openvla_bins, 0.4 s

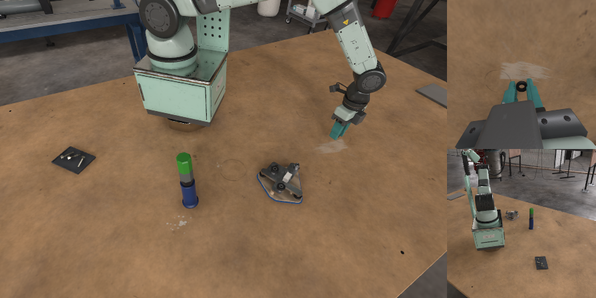R 400 -55 800, -2 67 74, -83 40 -39, 23. Camera 605, 3 -67 -75

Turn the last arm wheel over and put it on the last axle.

90 142 93 128 166 170 0
